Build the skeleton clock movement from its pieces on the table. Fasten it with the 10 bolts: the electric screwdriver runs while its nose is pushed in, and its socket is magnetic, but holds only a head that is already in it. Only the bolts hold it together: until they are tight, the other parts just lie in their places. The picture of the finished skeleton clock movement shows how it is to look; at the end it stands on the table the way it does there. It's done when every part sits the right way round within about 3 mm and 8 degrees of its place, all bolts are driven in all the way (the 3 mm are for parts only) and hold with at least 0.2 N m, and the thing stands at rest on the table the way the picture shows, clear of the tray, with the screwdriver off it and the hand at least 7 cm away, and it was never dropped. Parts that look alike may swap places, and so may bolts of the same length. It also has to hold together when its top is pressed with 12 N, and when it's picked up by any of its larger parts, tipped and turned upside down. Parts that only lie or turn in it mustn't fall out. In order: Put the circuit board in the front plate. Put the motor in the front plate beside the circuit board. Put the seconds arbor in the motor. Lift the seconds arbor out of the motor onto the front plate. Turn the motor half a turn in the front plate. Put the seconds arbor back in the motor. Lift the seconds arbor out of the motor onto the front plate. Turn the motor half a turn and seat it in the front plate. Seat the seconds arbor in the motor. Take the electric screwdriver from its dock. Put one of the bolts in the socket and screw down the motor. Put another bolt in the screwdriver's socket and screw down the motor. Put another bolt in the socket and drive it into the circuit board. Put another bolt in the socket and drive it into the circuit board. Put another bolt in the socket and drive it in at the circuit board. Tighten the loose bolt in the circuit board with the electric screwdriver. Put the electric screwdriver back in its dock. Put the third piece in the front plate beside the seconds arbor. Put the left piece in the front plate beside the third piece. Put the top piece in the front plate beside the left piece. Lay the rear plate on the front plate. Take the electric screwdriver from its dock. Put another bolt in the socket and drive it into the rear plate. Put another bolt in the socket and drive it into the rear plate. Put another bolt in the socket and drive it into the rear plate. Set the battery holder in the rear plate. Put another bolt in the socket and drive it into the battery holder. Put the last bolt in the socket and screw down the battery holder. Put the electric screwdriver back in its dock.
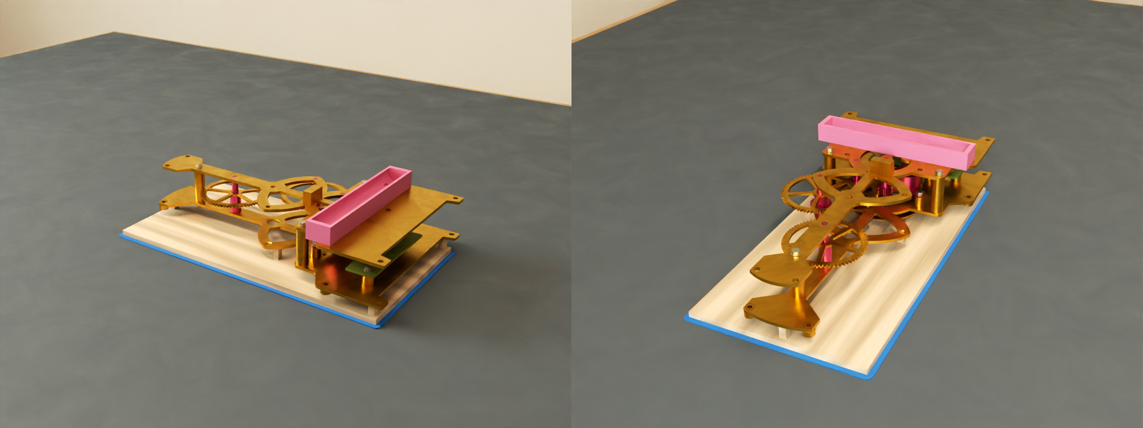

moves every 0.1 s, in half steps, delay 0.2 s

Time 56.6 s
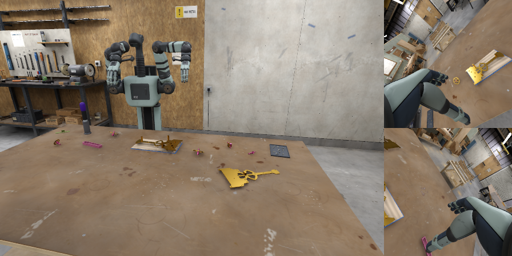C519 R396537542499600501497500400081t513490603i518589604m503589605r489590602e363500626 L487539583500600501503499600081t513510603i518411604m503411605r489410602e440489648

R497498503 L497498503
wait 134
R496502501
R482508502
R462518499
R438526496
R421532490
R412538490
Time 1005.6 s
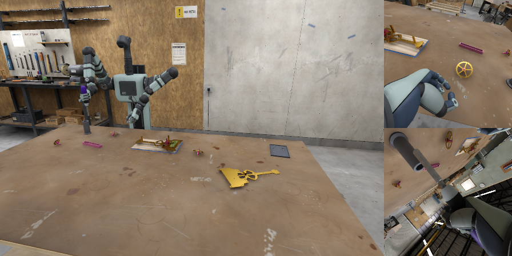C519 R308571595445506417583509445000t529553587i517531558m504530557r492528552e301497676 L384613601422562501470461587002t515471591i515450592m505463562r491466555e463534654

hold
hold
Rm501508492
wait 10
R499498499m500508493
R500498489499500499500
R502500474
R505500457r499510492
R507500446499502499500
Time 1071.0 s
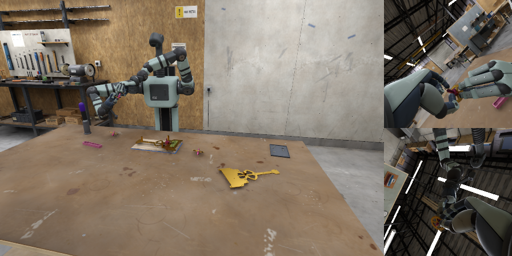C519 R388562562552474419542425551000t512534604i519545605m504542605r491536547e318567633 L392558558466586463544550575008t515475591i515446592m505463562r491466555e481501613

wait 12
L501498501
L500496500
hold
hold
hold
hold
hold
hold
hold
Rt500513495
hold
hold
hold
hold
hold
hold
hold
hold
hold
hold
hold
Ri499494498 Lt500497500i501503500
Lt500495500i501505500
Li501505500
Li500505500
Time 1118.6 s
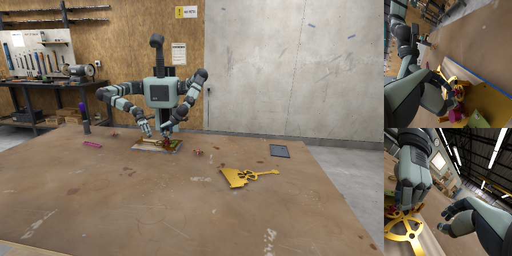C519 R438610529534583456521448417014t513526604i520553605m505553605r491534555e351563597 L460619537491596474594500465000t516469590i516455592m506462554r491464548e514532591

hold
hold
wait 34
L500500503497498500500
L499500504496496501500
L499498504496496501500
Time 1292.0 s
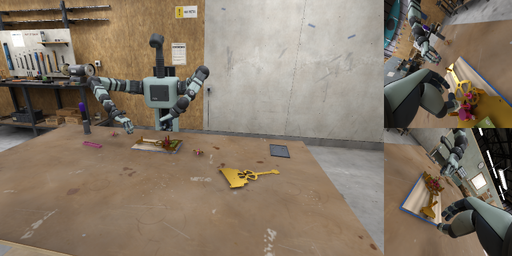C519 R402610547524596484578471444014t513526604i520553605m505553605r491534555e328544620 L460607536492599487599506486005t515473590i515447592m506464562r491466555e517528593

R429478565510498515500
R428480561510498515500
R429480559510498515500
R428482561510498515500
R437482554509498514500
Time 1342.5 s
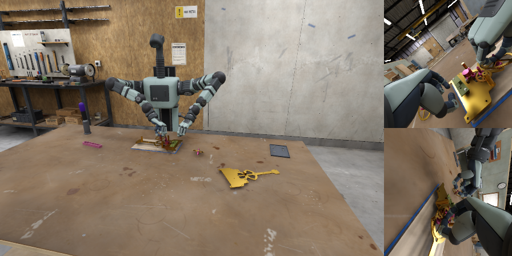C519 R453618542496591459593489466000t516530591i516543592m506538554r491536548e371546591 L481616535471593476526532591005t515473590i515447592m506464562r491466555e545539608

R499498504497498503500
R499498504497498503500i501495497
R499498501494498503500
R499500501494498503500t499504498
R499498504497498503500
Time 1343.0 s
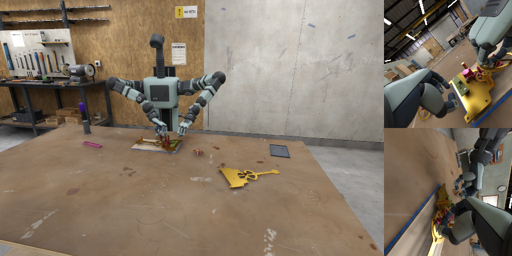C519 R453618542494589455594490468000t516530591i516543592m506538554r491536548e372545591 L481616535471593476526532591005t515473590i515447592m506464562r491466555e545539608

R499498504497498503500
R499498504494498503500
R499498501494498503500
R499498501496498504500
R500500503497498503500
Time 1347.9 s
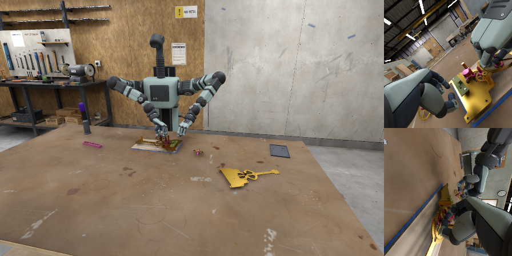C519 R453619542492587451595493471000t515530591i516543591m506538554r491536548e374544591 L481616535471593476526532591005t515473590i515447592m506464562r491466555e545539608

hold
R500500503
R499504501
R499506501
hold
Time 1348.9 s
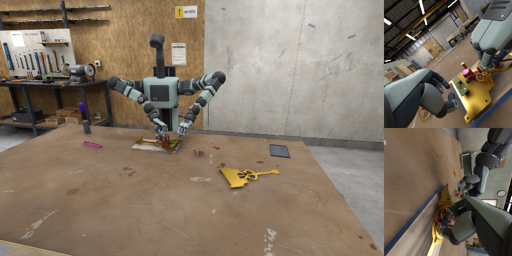C519 R453619542492587451595492471000t514530591i517543591m506538554r491536548e374544591 L481616535471593476526532591005t515473590i515447592m506464562r491466555e545539608

hold
hold
hold
hold
hold
hold
hold
Rt502505498
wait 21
R499498501
R499496501
hold
R499494501
hold
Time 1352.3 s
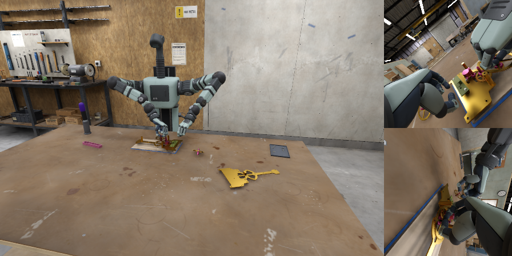C519 R453619542492587451595493471000t515530591i517543592m506538554r491536548e374544591 L481616535471593476526532591005t515473590i515447592m506464562r491466555e545539608

R496496504t500504499i500497499
R496500504
R499498501
Rt500504498i500497498
hold
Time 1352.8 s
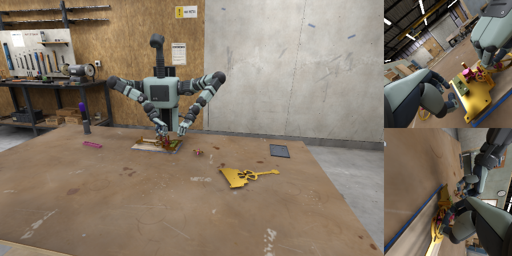C519 R453619543492587451595493471000t515533590i517541591m506538554r491536548e374544591 L481616535471593476526532591005t515473590i515447592m506464562r491466555e545539608

hold
hold
hold
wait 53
R500498506
R500498508
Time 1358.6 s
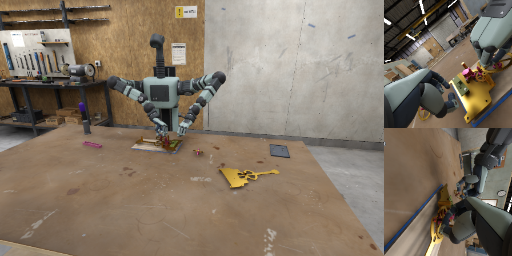C519 R453619542492587451595493471000t515533590i516541591m506538554r491536548e374543591 L481616535471593476526532591005t515473590i515447592m506464562r491466555e545539608

R499496510
R499492510
R500490508
R502492510
R502494510
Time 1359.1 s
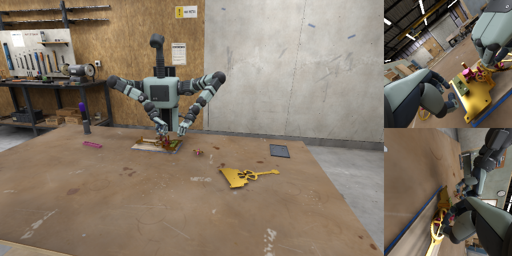C519 R454617545492587451595492471000t515533590i516541591m506538554r491536548e374542592 L481616535471593476526532591005t515473590i515447592m506464562r491466555e545539608

R500494508
hold
hold
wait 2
R499498501501500499500
R497496500507500498500t500500499i500501499m500499502r500499501
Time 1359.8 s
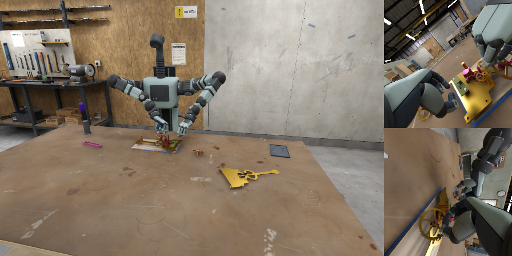C519 R454617546492587451595493471000t515533590i516541591m506538554r491536548e374541592 L481616535471593476526532591005t515473590i515447592m506464562r491466555e545539608

R497492497514500497500t500495500i499508500m500500505r500499504
R498488493523498497500t500492501i498512501r500499505
R498488490528498497500t500493501m499500505r500500505
R498486490532500495500m500499504r500499504
R498486490535500495500t500498500m500500502
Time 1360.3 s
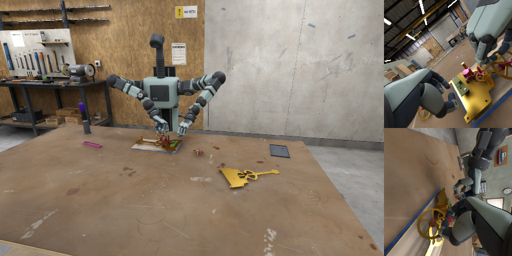C519 R454615544494594465595495471006t515526591i515552592m505537559r491534553e374541592 L481616535471593476526532591005t515473590i515447592m506464562r491466555e545539608

R497492489535498495500i500501500m500500501
R496496487532498495500
R496498487527498495500
R497500492520500497500
R497500497510500498500
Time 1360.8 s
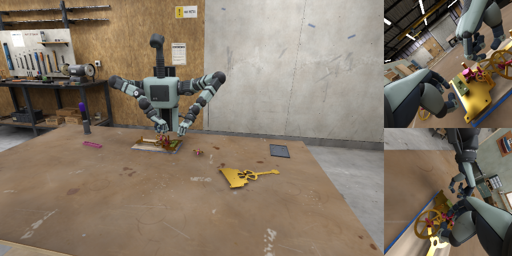C519 R454613541500600497596499471009t515525591i515554592m505537562r491533556e378543591 L481616535471593476526532591005t515473590i515447592m506464562r491466555e545539608

hold
hold
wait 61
R497496503
R497482503
R497466503497500500500
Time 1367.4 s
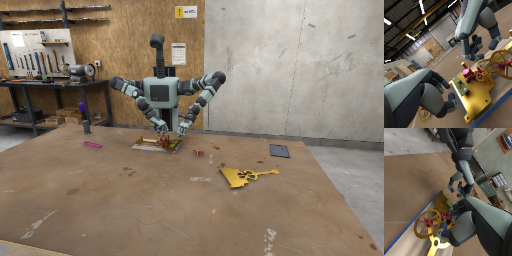C519 R454613541500600500596500471009t515525591i515554592m505537562r491533556e379544591 L481616535471593476526532591005t515473590i515447592m506464562r491466555e545539609

R496474516477498500500e475486506
R495494528458494501500
R494506535445492500500
R494512538439492500500
R494516541438492501500
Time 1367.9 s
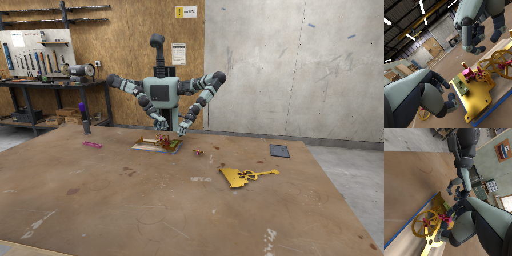C519 R453610546500594467597492476009t515525591i515554592m505537562r491533556e370540593 L481616535471593476526532591005t515473590i515447592m506464562r491466555e545539608

R497516541438492501500e476522499
R497518541439492500500
R497520538441492501500
R495520526449494501500
R496520510463496501500
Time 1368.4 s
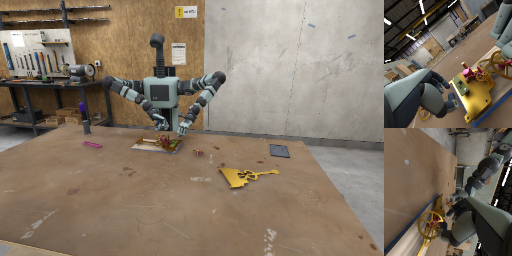C519 R453614554503567426598484490009t515525591i515554592m505537562r491533556e365546593 L481616535471593476526532591005t515473590i515447592m506464562r491466555e545539608

R497516492477498500500e504540493
R498512482
R500508486
hold
hold
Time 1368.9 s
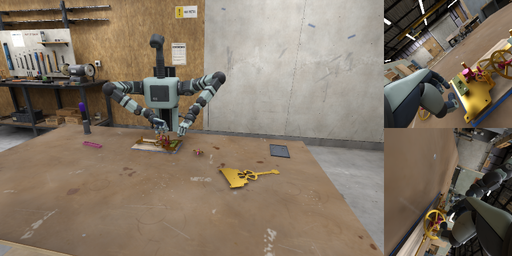C519 R452617552504552415598484495009t515525591i515554592m505537562r491533556e365554591 L481616535471593476526532591005t515473590i515447592m506464562r491466555e545539609

hold
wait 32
R499500499501500501500
R498504493503500500500
R500506489503500500500
R500510486
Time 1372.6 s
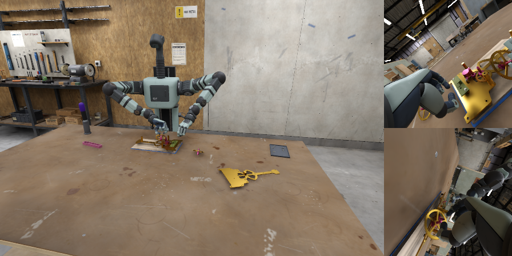C519 R453618551504553415599484495009t515525591i515554592m505537562r491533556e366554591 L481616535471593476526532591005t515473590i515447592m506464562r491466555e545539609

R500510486501500501500
R497508489
R499502496
hold
R499498501
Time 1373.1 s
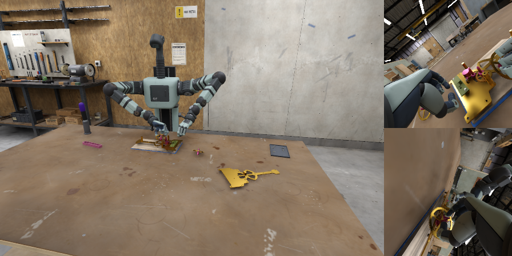C519 R453620548504554416599485494009t515525591i515554592m505537562r491533556e367555591 L481616535471593476526532591005t515473590i515447592m506464562r491466555e545539609

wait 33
R499498499
hold
R499498499
hold
hold
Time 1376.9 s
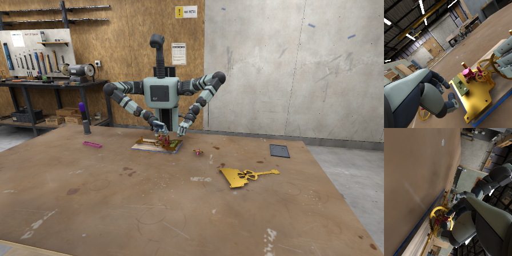C519 R453620547504554416599485494009t515525591i515554592m505537562r491533556e367555591 L481616535471593476526532591005t515473590i515447592m506464562r491466555e545539609

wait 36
R499500501
hold
hold
hold
hold
hold
hold
hold
hold
hold
hold
hold
hold
hold
hold
hold
hold
hold
hold
hold
hold
hold
hold
hold
hold
hold
hold
hold
hold
hold
hold
hold
hold
hold
Ri500499500
Rt500504500i500496500
Rt500505500i501495500
Ri501495500
Ri501495500
Ri500495500
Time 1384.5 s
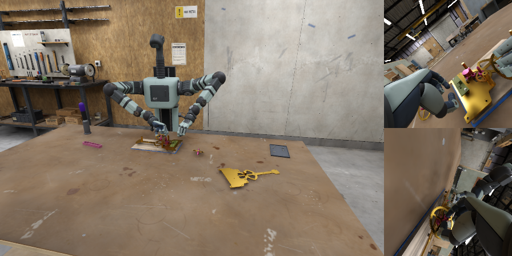C519 R453620547504554416599485494002t515529591i515550592m505537562r491533556e367555591 L481616535471593476526532591005t515473590i515447592m506464562r491466555e545539609

Rt500502500i500495500
Rt500503500i500495499
Rt500500499i500498499
Rt501503497i501497497m500500499r500500498
Rm500500497
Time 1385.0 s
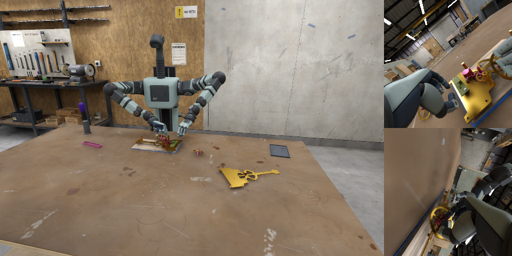C519 R453620547504554416599485494000t514530591i516545593m505537562r491533556e367555591 L481616535471593476526532591005t515473590i515447592m506464562r491466555e545539609

Rt501505498i501496498r500500497
Rt500504499m500500497
Rm500500497r500500498
Rr500500498
Rm500500497r500500498
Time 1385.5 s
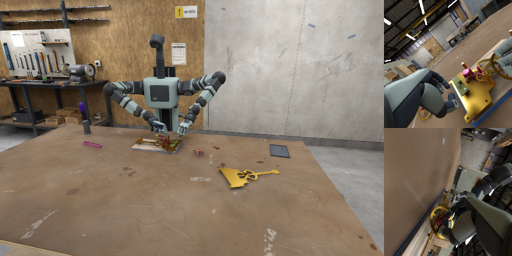C519 R453620547504554416599485494000t515530590i516545592m505537558r491533552e367555591 L481616535471593476526532591005t515473590i515447592m506464562r491466555e545539609

Rr500500498
Rr500501498
hold
Rr500501499
Rm500501499r500501499
hold
Rr500501499
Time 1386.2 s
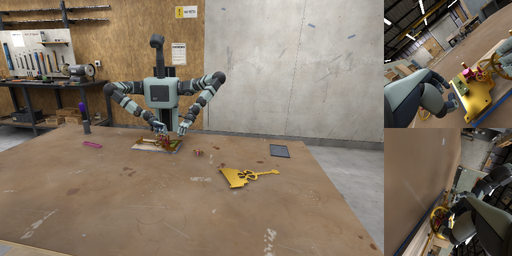C519 R453620547504554416599485494000t515530590i516544592m505537555r491535549e367555591 L481616535471593476526532591005t515473590i515447592m506464562r491466555e545539609

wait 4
Rt500501500i500499500
Rt500499500i500501500
hold
Rt500499500
Rt500499500i500501500
Rt500497500i500503500
Rt500495500i499505500
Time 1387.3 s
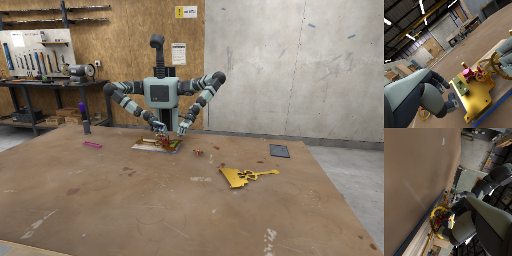C519 R453620547504554416599485494000t514529590i516546592m505538554r491536548e367555591 L481616535471593476526532591005t515473590i515447592m506464562r491466555e545539609

Rt500497500i499505500m500499502r500499502
Rt500499500i499504500m500499504r500499504
Rt500501500m500499506r500498505
Rm500500505r500499504
Rt500501500m500500504r500499503
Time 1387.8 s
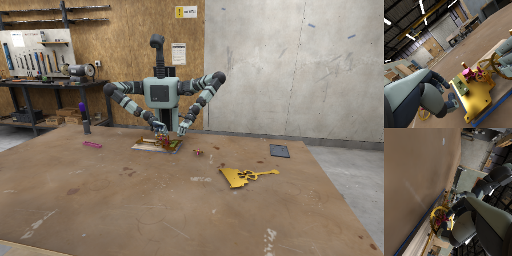C519 R453620547504554416599485494007t514525590i515552592m505537557r491535551e367555591 L481616535471593476526532591005t515473590i515447592m506464562r491466555e545539609

Rr500500502
hold
Rm500500501r500500501
hold
R497500503
hold
R499500501
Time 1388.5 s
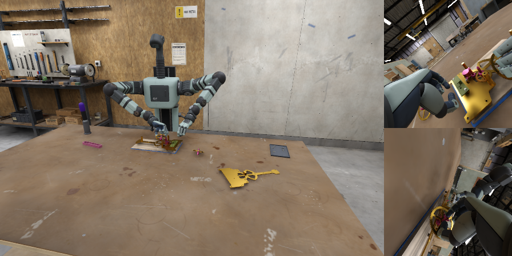C519 R453621547504554416599485494006t514526590i515553592m505536562r491534555e367555591 L481616535471593476526532591005t515473590i515447592m506464562r491466555e545539609

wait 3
Rt500502500i500497500
Rt500504500i500495500
Rt500504500i500495500
Rt500503500i501494500
Rt500502500i501494499
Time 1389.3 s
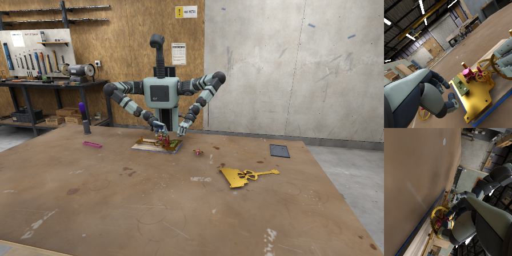C519 R453621547504554416599485494001t514529590i515549592m505536562r491534555e367555591 L481616535471593476526532591005t515473590i515447592m506464562r491466555e545539609

Rt500503500i501495499
Rt500500499i500498498
Rt501503497i501497497m500500497r500500498
hold
Rt501505498i501496498r500500497
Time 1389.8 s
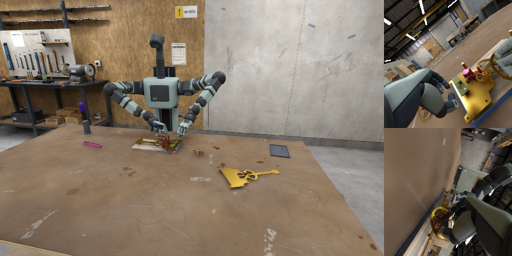C519 R453621547504554416599485494000t514530590i516545591m505537562r491534555e367555591 L481616535471593476526532591005t515473590i515447592m506464562r491466555e545539609

Ri500496499m500500497
Rt500504499r500500498
Rm500500497r500500498
Rm500500497r500500498
Rr500501498
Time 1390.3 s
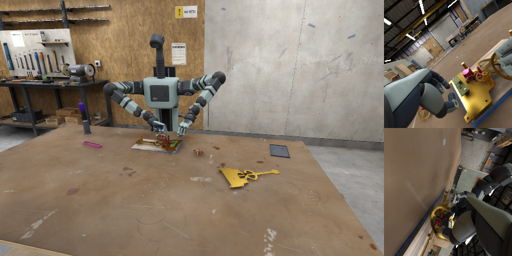C519 R453621547504554416599485494000t514530590i516545592m506537555r491534550e367555591 L481616535471593476526532591005t515473590i515447592m506464562r491466555e545539609

Rt501504498m500501498
Rr500501499
Rr500501499
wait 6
R499498501501500499500
R499494501510500498500
R499488499521500501500
R499484499535498504500
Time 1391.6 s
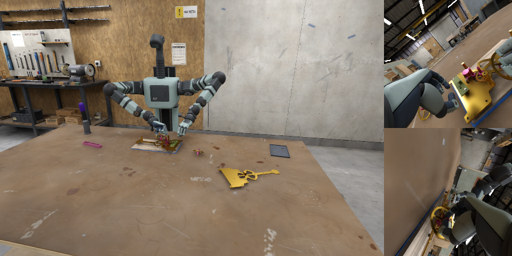C519 R453620547504557418599484494000t515530590i516545592m506538554r491535549e366554591 L481616535471593476526532591005t515473590i515447592m506464562r491466555e545539609

R499484496548498502500e496462507
R497482494555500503500
R494482494559502504500
R496482496561502503500
R499486496561500503500e527496495
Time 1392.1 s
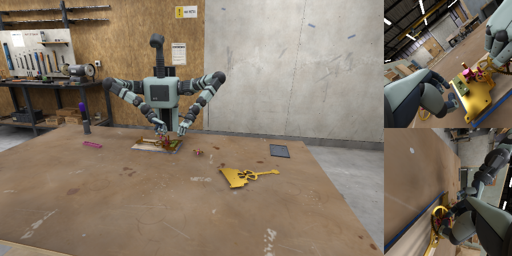C519 R452618546502586449599491489000t515530590i516545592m506538554r491535549e367544593 L481616535471593476526532591005t515473590i515447592m506464562r491466555e545539608

R499488496554500502500
R500492497545500502500
R500494497534500502500
R501494499524500501500
R500496500513500501500
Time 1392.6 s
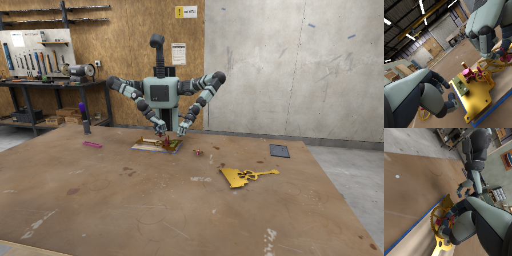C519 R452615546501600493599498485000t515530590i516545592m506538554r491535549e374544591 L481616535471593476526532591005t515473590i515447592m506464562r491466555e545539609

hold
hold
hold
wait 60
R499500501500498497500
R499500499500494497500
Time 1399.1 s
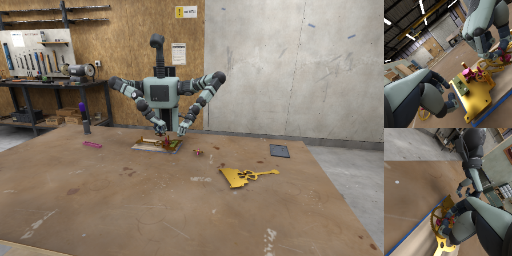C519 R452615546500600499599500485000t515530590i516545592m506538554r491535549e376544591 L481616535471593476526532591005t515473590i515447592m506464562r491466555e545539609

R499502496499492496500
R500502494497490494500
R500504492497488494500
R500504492497488494500
R500506492497490494500
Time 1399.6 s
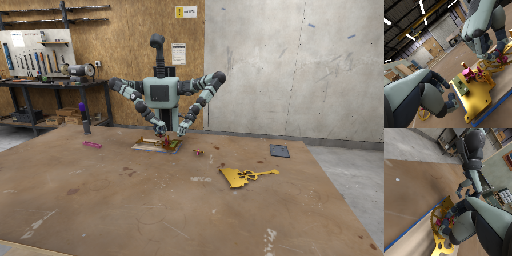C519 R453616544504600497600496493000t515530590i516545592m506538554r491535549e377546590 L481616535471593476526532591005t515473590i515447592m506464562r491466555e545539609

R500508494499492496500
R499508499500494497500
R499508501
hold
hold
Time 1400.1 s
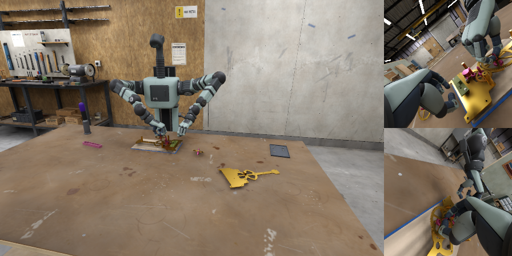C519 R453618542508600497600492500000t515530590i516545592m506538554r491535549e378549590 L481616535471593476526532591005t515473590i515447592m506464562r491466555e545539609

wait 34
R497500503
R499500501
R500502500
hold
hold
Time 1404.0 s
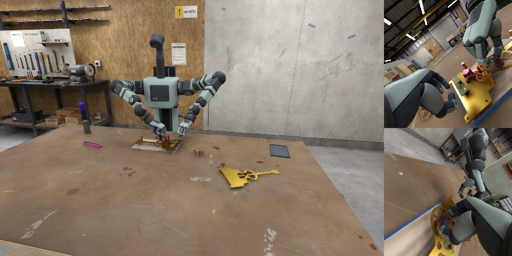C519 R453619542508600497600492500000t515530590i516545592m506538554r491535549e378549589 L481616535471593476526532591005t515473590i515447592m506464562r491466555e545539609

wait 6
R499498504
hold
hold
hold
hold
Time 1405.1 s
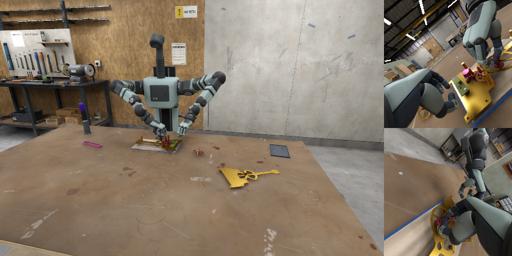C519 R453619542508600497600492500000t515530590i516545592m506538554r491535549e378549589 L481616535471593476526532591005t515473590i515447592m506464562r491466555e545539609

hold
hold
hold
Rt500504499
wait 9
Rt501504498
hold
hold
